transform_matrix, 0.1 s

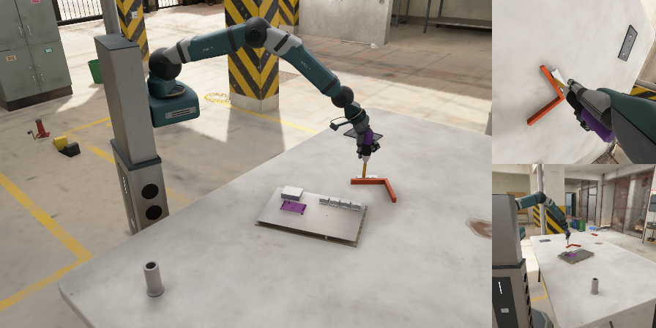R 623 -495 142, 12 -84 -54, 64 48 -61, 0, tips 71 93 78, 22 50 86, 5 42 73. Base. Camera -382 -1406 815, 41 78 -48, 87 -49 -4
matrix: -0.763 0.636 0.119 0.623 0.268 0.478 -0.836 -0.495 -0.589 -0.606 -0.535 0.142; gripper: 0.000; thumb: 0.071 0.093 0.078; index: 0.022 0.050 0.086; middle: 0.005 0.042 0.073
base: 0.000 0.000 0.000

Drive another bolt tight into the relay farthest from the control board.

matrix: -0.763 0.636 0.120 0.622 0.264 0.476 -0.839 -0.496 -0.590 -0.608 -0.531 0.140; thumb: 0.064 0.096 0.079; index: 0.022 0.048 0.080; middle: 0.005 0.044 0.067
